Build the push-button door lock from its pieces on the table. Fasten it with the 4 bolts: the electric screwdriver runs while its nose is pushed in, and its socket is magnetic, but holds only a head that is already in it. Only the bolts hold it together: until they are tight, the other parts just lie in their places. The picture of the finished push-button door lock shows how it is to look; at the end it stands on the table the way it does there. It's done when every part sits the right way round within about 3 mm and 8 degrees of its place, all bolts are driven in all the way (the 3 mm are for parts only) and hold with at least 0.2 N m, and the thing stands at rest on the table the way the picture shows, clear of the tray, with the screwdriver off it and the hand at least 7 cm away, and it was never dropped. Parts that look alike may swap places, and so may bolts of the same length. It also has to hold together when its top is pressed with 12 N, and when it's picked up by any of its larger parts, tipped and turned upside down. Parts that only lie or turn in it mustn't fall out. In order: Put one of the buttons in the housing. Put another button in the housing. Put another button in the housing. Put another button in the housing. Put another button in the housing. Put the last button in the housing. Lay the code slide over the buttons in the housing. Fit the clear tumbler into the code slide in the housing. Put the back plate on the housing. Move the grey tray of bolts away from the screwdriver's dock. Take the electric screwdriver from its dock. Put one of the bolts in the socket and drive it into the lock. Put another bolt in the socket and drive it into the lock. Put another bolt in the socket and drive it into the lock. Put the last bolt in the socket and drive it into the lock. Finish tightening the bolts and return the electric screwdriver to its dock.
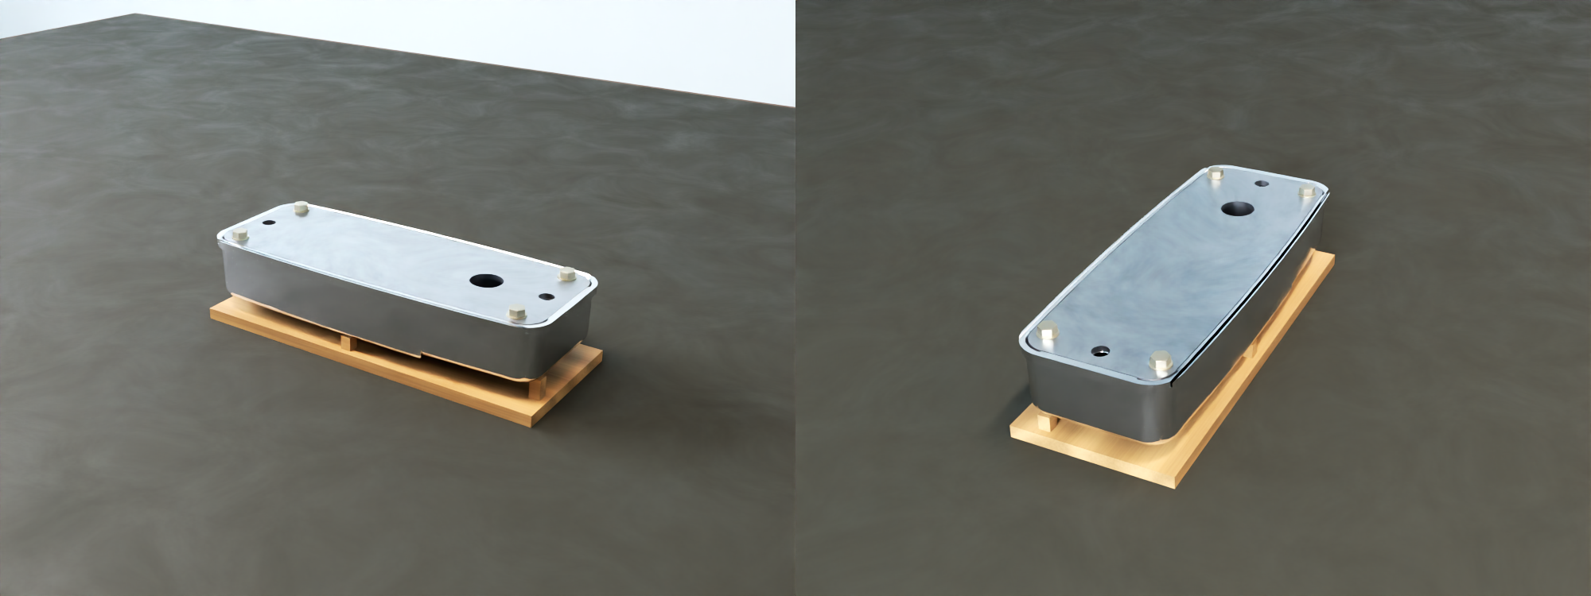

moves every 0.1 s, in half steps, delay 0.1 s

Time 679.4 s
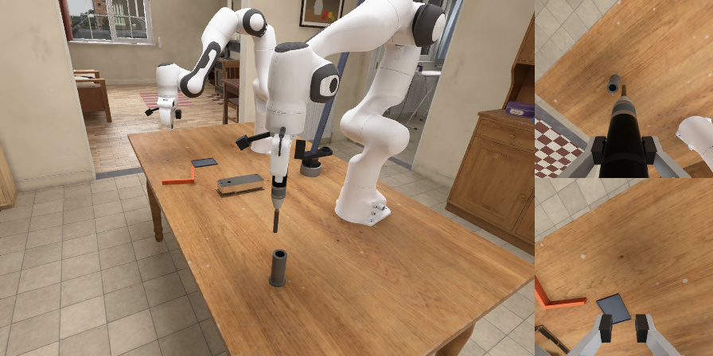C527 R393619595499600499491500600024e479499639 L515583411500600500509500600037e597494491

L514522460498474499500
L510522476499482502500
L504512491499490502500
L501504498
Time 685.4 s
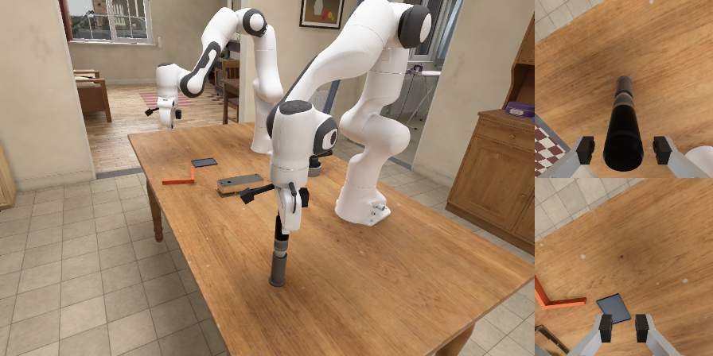C527 R393619595499600499491501600024e479499639 L518610404500600499491501600062e584496481

L498448499
L501450498
L501450498
L498450499
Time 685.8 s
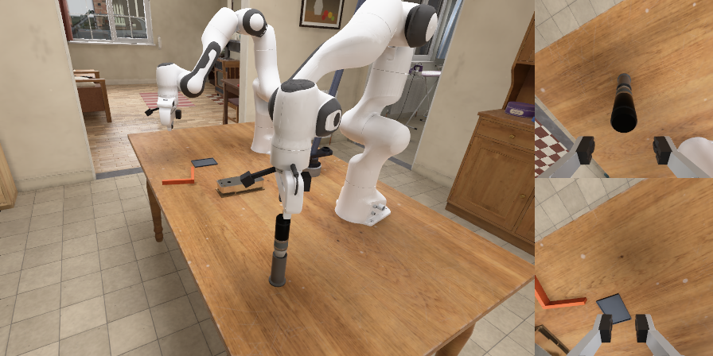C527 R393619595499600499491501600024e479499639 L518598404500600499491501600062e589495484

L500458500
L500464500
L502478501
hold
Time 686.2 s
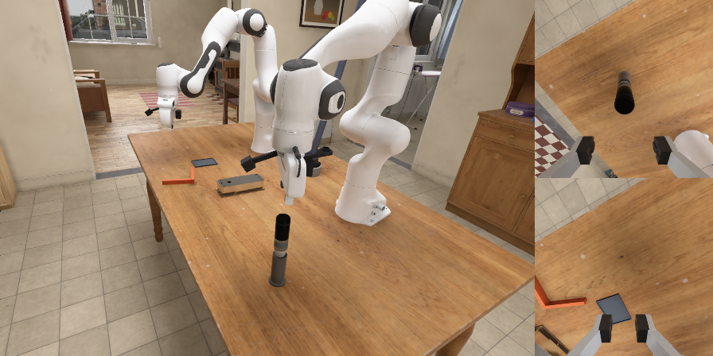C527 R393619595499600499491501600024e479499639 L518590403500600499491501600062e593494487

hold
hold
hold
hold
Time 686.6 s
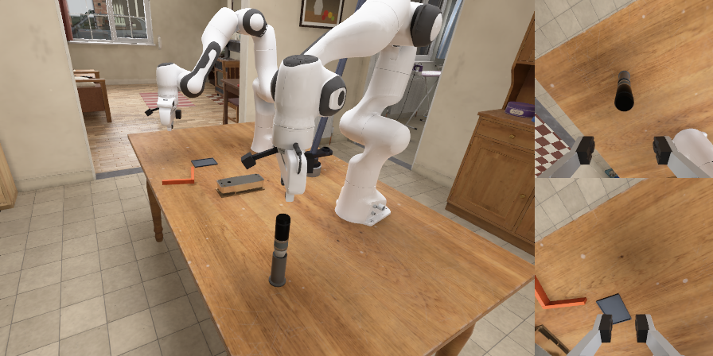C527 R393619595499600499491501600024e479499639 L518588404500600499491501600062e593494487

hold
hold
hold
hold
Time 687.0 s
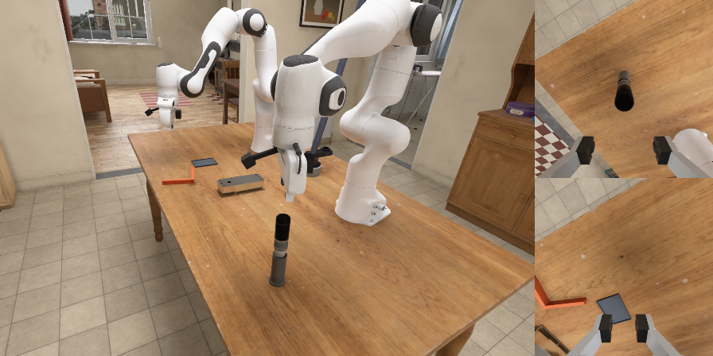C527 R393619595499600499491501600024e479499639 L518588404500600499491501600062e593494487

done
